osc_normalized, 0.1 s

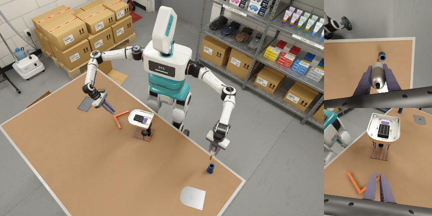R 463 -260 194, -7 57 -82, 99 11 0, 12. L 523 519 262, 0 -1 -100, 23 97 -1, 33. Base. Camera 1301 498 1615, -56 -24 -79, -39 92 0

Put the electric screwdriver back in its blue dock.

[0.000, 0.000, 0.000, 0.000, 0.000, 0.000, 0.82, 0.005, 0.045, -0.036, 0.002, -0.002, 0.023, 1.00, 0.000, 0.000, 0.000]
